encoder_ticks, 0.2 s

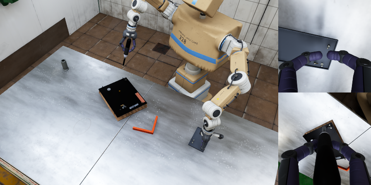R joints 143 34 -125 114 -65 20 26, 428 -268 266, 28 0 -96, -73 65 -21, 22, tips 0 -19 145, 0 19 146. L joints 99 41 -128 58 -64 21 -37, 463 473 36, 0 0 -100, 84 54 0, 8, tips 0 12 130, 0 -12 131. Torso joints 447. Base. Camera 1184 755 1270, -43 -50 -75, -76 65 0
3674,2434,623,3340,1304,2272,2342,22,0,-19,145,0,19,146,3174,2513,596,2703,1324,2292,1627,8,0,12,130,0,-12,131,447,0,0,2048

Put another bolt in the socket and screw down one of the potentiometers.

3688,2433,627,3334,1296,2288,2337,7,0,9,132,0,-22,121,3191,2505,579,2700,1324,2306,1389,9,0,13,130,0,-12,131,440,0,0,2048
